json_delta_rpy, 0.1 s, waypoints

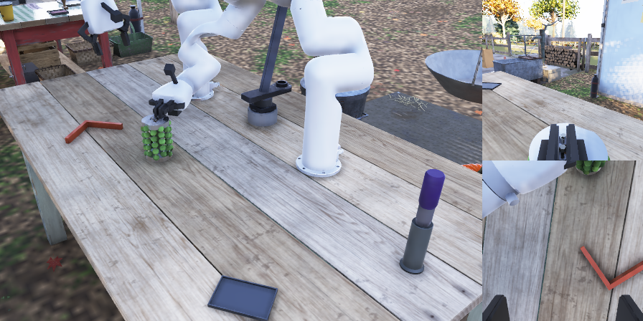R 392 -253 264, -14 24 -96, 98 15 -10, 89. L 369 -3 135, 77 64 0, 64 -77 2, 6. Camera 860 1068 644, -50 -70 -51, -81 59 0

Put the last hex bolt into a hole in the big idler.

{"right": {"position": {"x": 8.2, "y": 44.1, "z": -22.9}, "rotation": {"roll": 11.5, "pitch": 4.3, "yaw": 6.4}}, "left": {"position": {"x": 0.0, "y": 0.1, "z": -0.1}, "rotation": {"roll": -0.1, "pitch": 0.1, "yaw": 0.0}, "grip": 0.14}}
